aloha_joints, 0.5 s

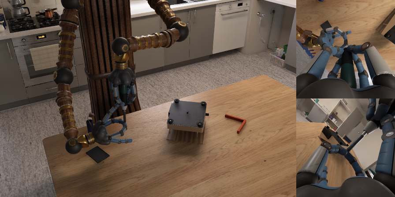R joints 44 35 -58 40 128 -99 -25, 662 -194 940, 1 99 15, 100 -1 0, 0, tips 0 -6 162, 128 0 170, -1 9 162, -124 0 173. L joints 2 69 -79 83 66 -93 21, 654 -194 1070, 4 -6 -100, -57 82 -8, 22, tips 0 21 177, 14 -8 176, -12 -21 177, -26 12 177. Torso joints 488. Base. Camera 1850 -609 1832, -78 36 -51, 44 90 -4
[0.042, 1.211, -1.375, 1.441, 1.154, -1.632, 0.367, 0.11, 0.000, 0.021, 0.177, 0.014, -0.008, 0.176, -0.012, -0.021, 0.177, -0.026, 0.012, 0.177, 0.769, 0.610, -1.011, 0.697, 2.233, -1.731, -0.435, 0.00, 0.000, -0.006, 0.162, 0.128, 0.000, 0.170, -0.001, 0.009, 0.162, -0.124, 0.000, 0.173, 0.488, 0.000, 0.000, 0.000]

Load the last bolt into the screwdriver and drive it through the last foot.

[0.040, 1.197, -1.373, 1.469, 1.107, -1.644, 0.518, 0.04, 0.003, 0.000, 0.164, -0.015, -0.001, 0.155, -0.004, 0.015, 0.152, 0.004, 0.000, 0.159, 0.776, 0.608, -1.015, 0.711, 2.226, -1.722, -0.429, 0.00, -0.001, 0.006, 0.153, 0.121, 0.000, 0.174, 0.001, -0.013, 0.141, -0.120, 0.000, 0.175, 0.488, 0.000, 0.000, 0.000]
